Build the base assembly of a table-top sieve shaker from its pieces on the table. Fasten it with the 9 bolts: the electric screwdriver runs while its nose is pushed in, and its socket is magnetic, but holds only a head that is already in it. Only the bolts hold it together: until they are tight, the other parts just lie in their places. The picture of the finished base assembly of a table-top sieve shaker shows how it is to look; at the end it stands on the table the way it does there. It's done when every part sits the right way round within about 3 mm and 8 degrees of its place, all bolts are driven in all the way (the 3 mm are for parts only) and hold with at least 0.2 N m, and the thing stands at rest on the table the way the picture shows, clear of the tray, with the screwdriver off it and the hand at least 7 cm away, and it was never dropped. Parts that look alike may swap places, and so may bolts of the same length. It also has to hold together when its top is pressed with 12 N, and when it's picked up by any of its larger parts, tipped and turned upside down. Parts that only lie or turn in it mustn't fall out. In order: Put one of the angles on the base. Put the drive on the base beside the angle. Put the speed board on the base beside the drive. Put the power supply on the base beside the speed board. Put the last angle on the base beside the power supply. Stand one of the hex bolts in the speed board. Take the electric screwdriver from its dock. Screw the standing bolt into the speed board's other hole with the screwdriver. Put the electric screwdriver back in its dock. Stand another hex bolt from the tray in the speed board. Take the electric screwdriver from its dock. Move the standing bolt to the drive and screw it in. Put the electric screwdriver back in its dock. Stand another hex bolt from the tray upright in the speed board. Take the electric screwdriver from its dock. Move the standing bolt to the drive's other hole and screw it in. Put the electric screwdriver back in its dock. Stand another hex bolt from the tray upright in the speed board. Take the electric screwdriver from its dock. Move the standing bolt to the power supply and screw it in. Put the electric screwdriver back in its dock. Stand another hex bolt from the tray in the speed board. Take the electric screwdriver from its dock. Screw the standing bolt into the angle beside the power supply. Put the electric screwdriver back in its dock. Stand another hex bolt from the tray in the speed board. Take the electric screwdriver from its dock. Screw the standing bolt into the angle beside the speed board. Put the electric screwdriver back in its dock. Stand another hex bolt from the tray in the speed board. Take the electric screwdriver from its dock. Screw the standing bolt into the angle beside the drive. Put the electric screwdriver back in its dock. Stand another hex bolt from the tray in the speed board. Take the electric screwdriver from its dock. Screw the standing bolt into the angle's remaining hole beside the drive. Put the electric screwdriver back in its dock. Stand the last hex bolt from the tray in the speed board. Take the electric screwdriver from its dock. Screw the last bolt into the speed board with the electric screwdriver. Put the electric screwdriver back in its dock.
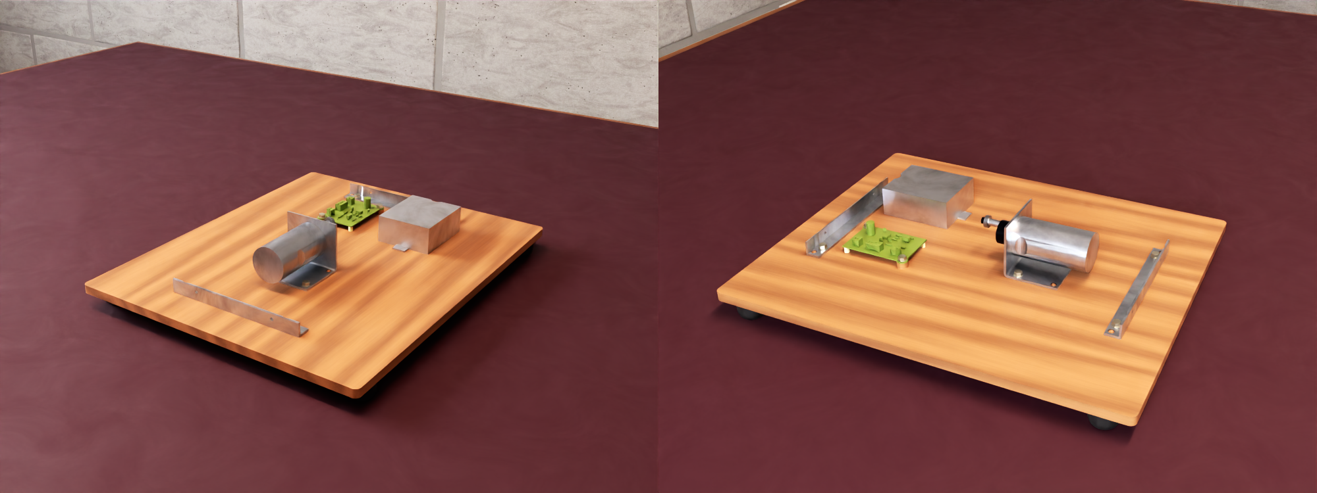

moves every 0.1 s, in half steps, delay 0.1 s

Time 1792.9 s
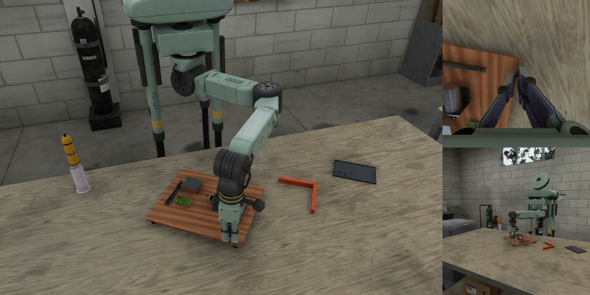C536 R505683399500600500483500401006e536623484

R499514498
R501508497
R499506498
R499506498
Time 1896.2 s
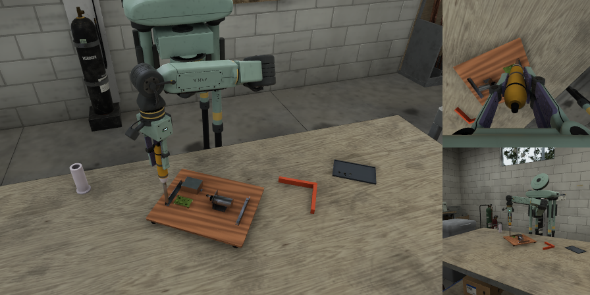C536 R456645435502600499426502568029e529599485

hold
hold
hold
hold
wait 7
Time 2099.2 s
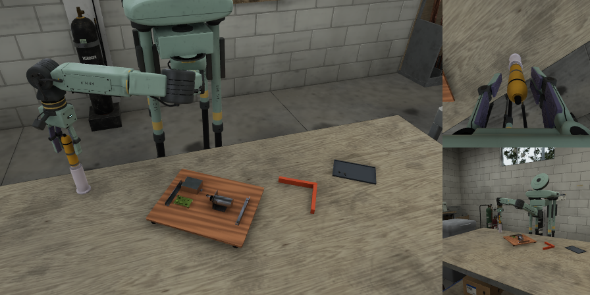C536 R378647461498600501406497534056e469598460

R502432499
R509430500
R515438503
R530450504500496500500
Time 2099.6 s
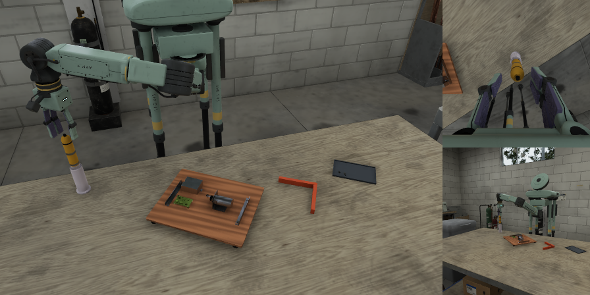C536 R380633461497600501406497534056e469592463

R549470505500494500500
R569490504500494500489
R587508508500492500500
R597518509502490499500
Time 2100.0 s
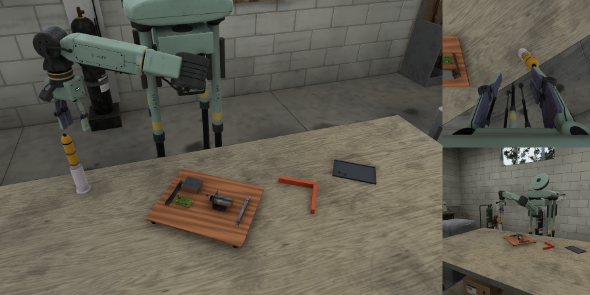C536 R397630462497600500404497529045e484590465

R598518511502490499500e594518516
R598520511501490497500
R600524510501490497500
R600524510502490499500
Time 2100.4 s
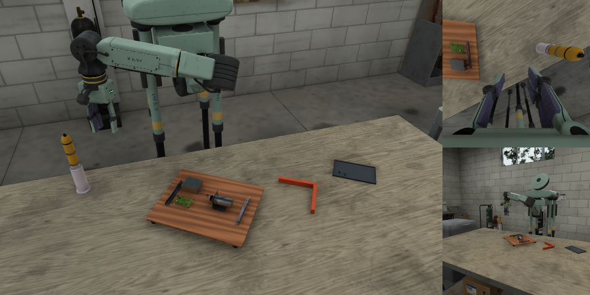C536 R416634464497600500403497522045e505594470

R599522508502490499500
R603524511501490497500e591536547
R602524513501490497500
R602522513502490499500
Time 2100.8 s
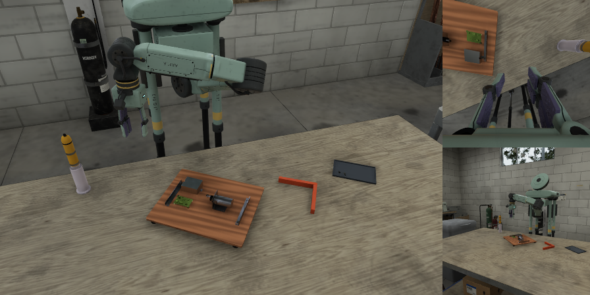C536 R438639466498600500401498515045e526601480

R604520513502490499500e585510585
R608522512501490497500e583504602
R606520513501490497500e572498611
R606522513502490499500
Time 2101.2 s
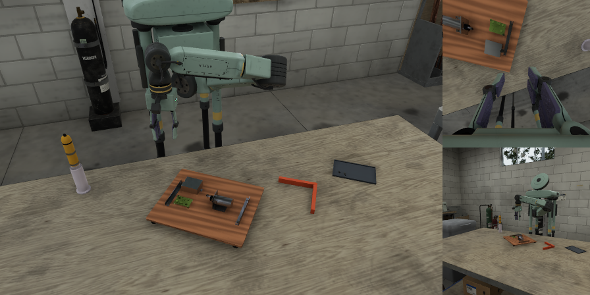C536 R461644468498600500400498507045e544604501

R604522513502490499500e553510610
R604524510501490497500e542506614
R602520506499490498500e529496612
R601518507499490498500e521498605
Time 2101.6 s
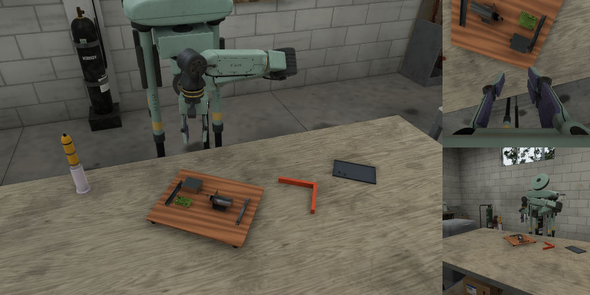C536 R483648470498600500400498500045e554606525

R603516511501488497500
R602518513502490499500e508512592
R605520514500490500500e501502596
R606520516499490498500
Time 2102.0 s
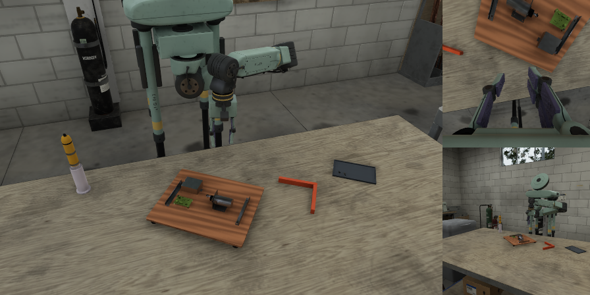C536 R506652473498600500400498492045e556608547

R602516513499490498500
R603520511501490497500e490496563
R602520506501490497500
R601520507499490498500e492504539
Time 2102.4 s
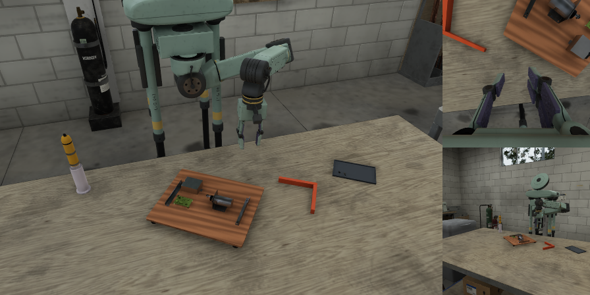C536 R528657475498600500401498484045e555610560

R602522509499490498500
R601520512501490497500
R598516511501490497500
R602518509499490498500
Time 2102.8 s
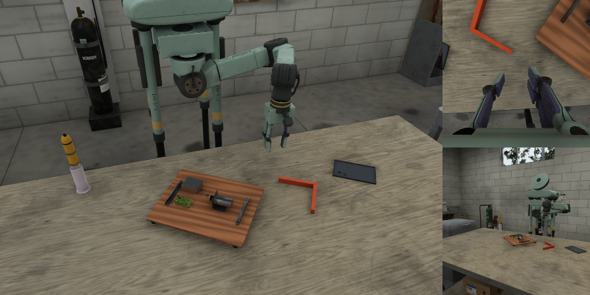C536 R550661477498600500403498477045e555613566

R604522510499490498500
R602522509501490497500
R603518508501490497500
R601516507499490498500
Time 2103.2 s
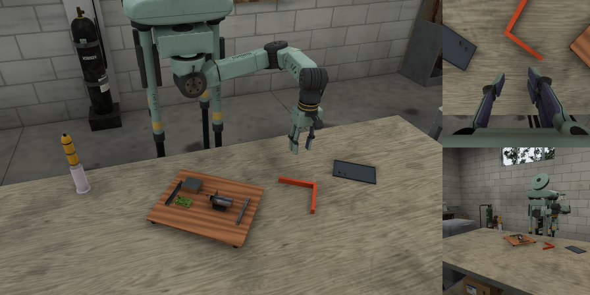C536 R573665479498600500405499469045e555616567

R600518506499490498500
R598522507501490497500
R599522508500490496500
R594530507498490497500
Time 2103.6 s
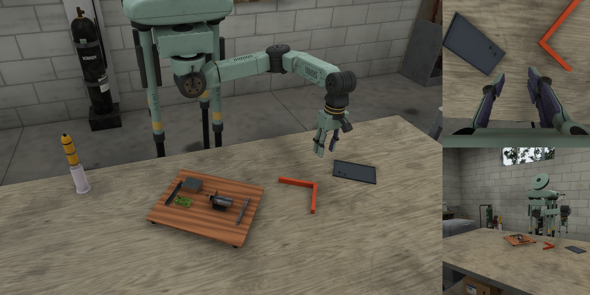C536 R595670481499600500407499462045e557619562

R584542505499492498500
R565552502501494497500
R548558500501496497500
R529552498
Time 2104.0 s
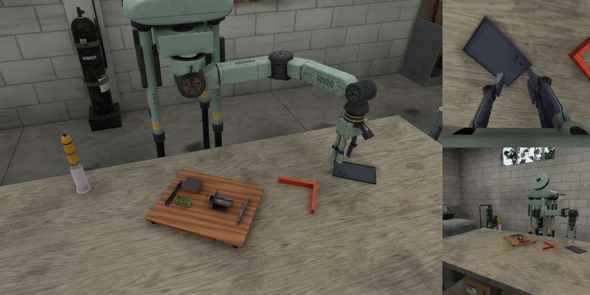C536 R611682483499600500410499457045e559624556

R514540497
R505524497
R502510499
hold
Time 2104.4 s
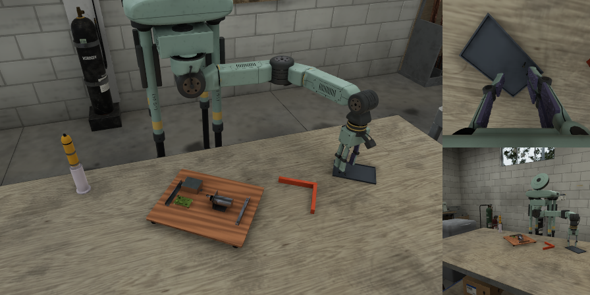C536 R612686482500600500409500458045e559627555

R499500498
hold
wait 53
R502500499
R502500495
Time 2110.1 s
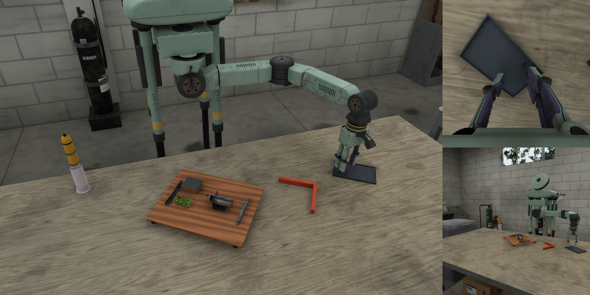C536 R612686482500600500409500458045e559627555

R503500489
R507500484500498500500
R509498483
R510498481
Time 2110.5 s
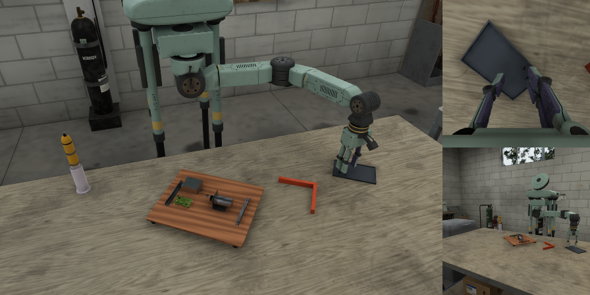C536 R614686479500600500410500457045e559627551

R511500482
R511502482
R510504485
R506506490
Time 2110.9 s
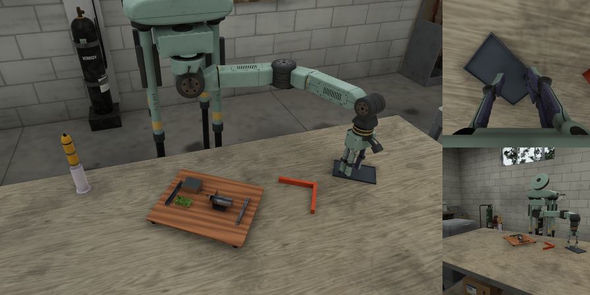C536 R616686475499600500410499457045e560627546

R502510496
R501512497
R501510497
R501508497
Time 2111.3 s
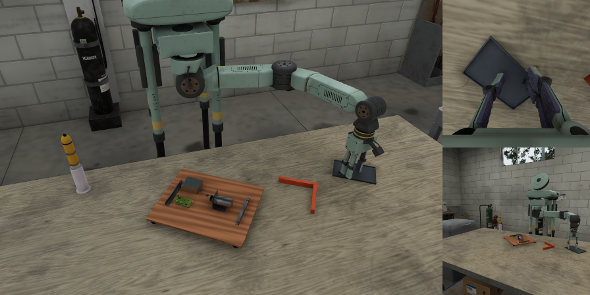C536 R616689475500600500410500457045e560628545

R502508499
hold
R501502502
R504500502
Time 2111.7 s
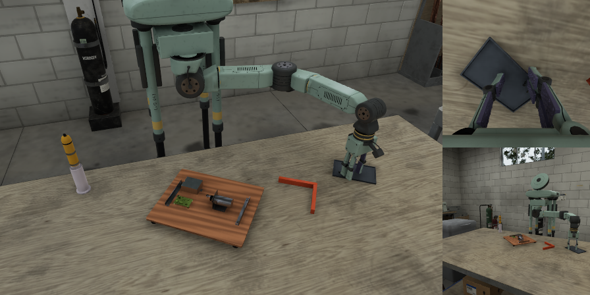C536 R617690474500600500410500457045e560629545

R506500503
R508500502
R506500503
R506500503
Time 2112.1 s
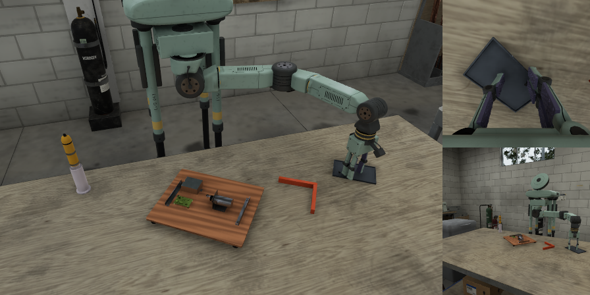C536 R618690475500600500410500457045e560629544

R506500503
hold
hold
hold
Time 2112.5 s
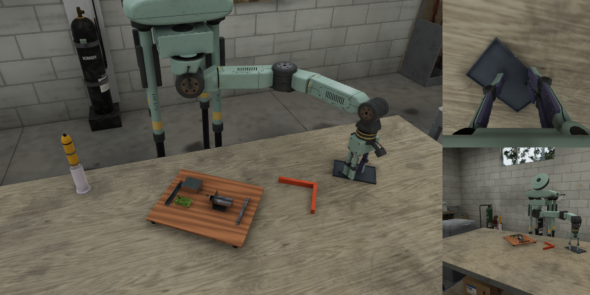C536 R619690475500600500410500457045e560629544

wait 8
R500498500
R500496500
R501492502500502500500
R498488504500508500500
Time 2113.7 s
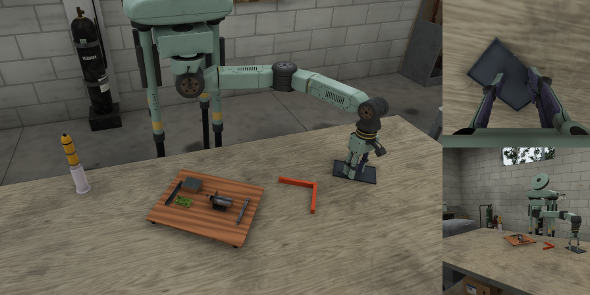C536 R619689476500600500410500457045e560628544

R497484506500520500500
R494486510500536500500
R492490514500550500467
R489494518500564500500
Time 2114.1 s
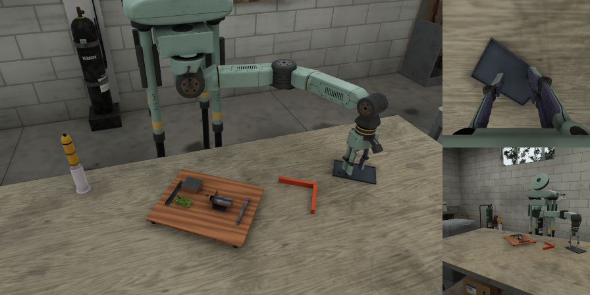C536 R618686478500600500402500481044e559627547

R489496520500572500500
R490498519500566500500e498508524
R493500516501554502500
R495500512501538502500
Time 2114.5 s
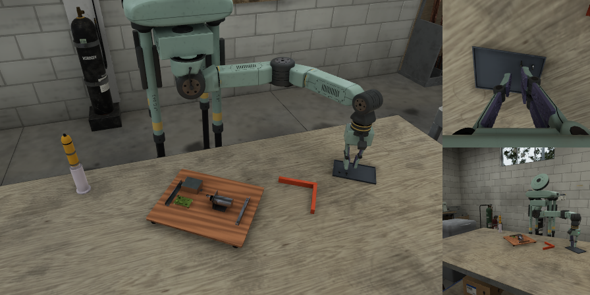C536 R616686482500600500404500529011e559628552

R497498506498522501500
R498502504498510501500
R500502500
hold
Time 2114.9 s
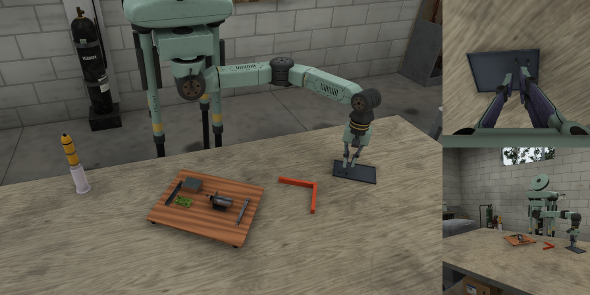C536 R615685483500600499408500539012e559628554

hold
hold
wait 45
R497504495502494499500
R492508486502484499500
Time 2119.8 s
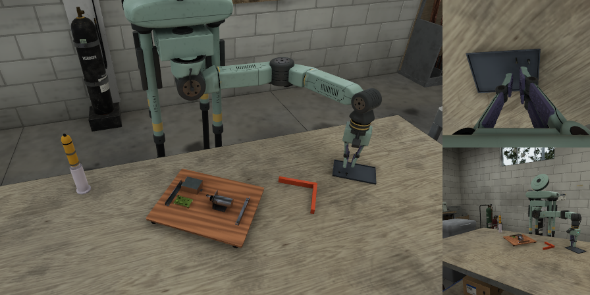C536 R615686482500600500407500537012e559628553

R489512481500480500500
R489514481500478500500
R493514488500484500500
R497512495
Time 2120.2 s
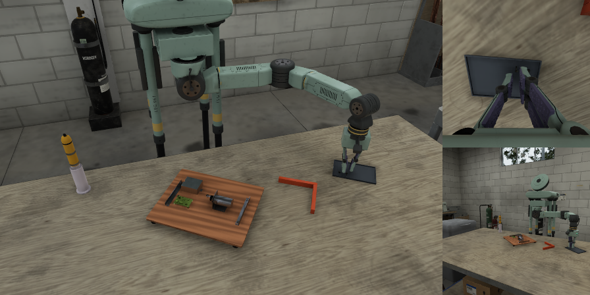C536 R613689479500600500403500523012e559629551

R499510498
R499508498
R499508498
R500506500
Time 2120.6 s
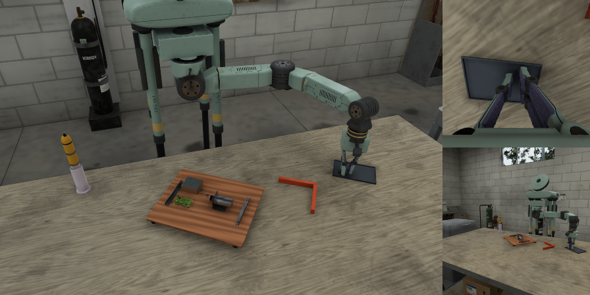C536 R613691478500600500403500523012e559630551

R501504502
R501504502500500500495
hold
hold
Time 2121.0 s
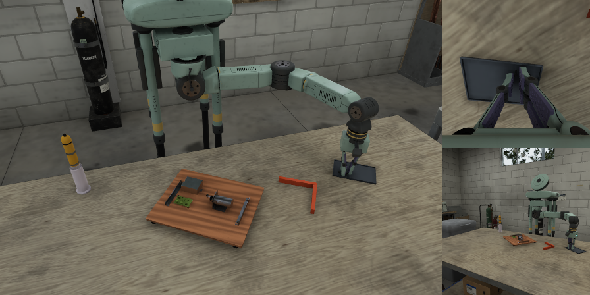C536 R613691478500600500403500523007e559630551

hold
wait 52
R500500500
R500496500
R499486498500498500500
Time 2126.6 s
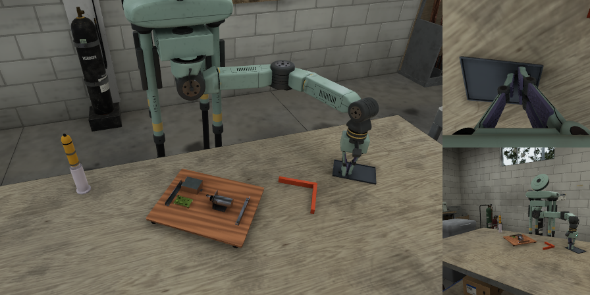C536 R613691479500600500403500523006e559630551

R495474496500496500500
R487464489500490500500
R477458479500484500500
R458460466500480500500
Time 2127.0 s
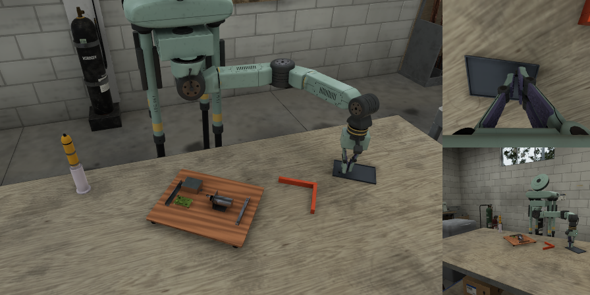C536 R611685477500600500402500518006e559627551

R440468456500474500500
R426480447501470502500
R421492441501470502500
R422500439500470500500
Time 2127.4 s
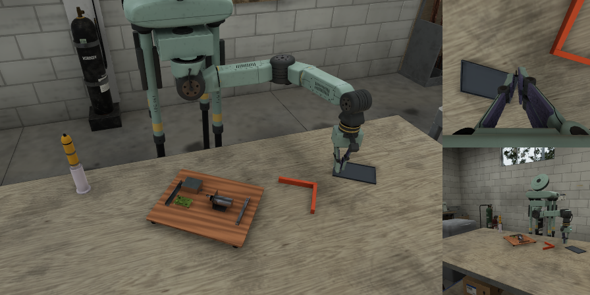C536 R597679467500600500400500498006e559623548

R417502434500468500500
R416502433498468501500
R419504433498470501500
R415502435501470502500
